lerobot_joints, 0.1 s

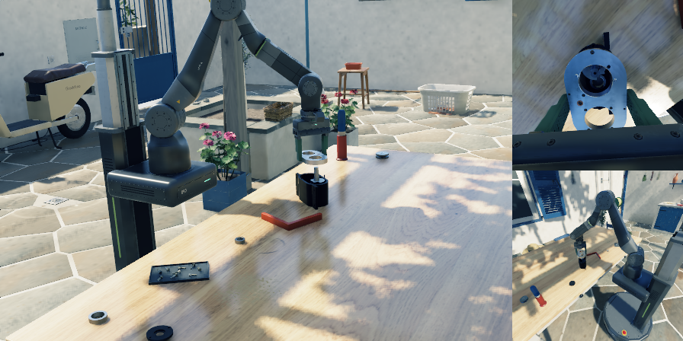R joints -25 40 87 0 53 64, 537 147 915, -1 0 -100, -64 -77 0, 76. Torso joints 455. Base. Camera 1401 -1520 1441, -52 80 -29, 85 53 -5
{"j1.pos": -24.5, "j2.pos": 40.1, "j3.pos": 87.2, "j4.pos": 0.2, "j5.pos": 53.0, "j6.pos": 64.1, "grip.pos": 69, "t1.pos": 455.2, "forward.pos": 0.0, "left.pos": 0.0, "turn_left.pos": 0.0}

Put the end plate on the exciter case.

{"j1.pos": -24.7, "j2.pos": 41.0, "j3.pos": 87.7, "j4.pos": -0.4, "j5.pos": 51.6, "j6.pos": 64.9, "grip.pos": 59, "t1.pos": 455.3, "forward.pos": 0.1, "left.pos": 0.0, "turn_left.pos": 0.0}
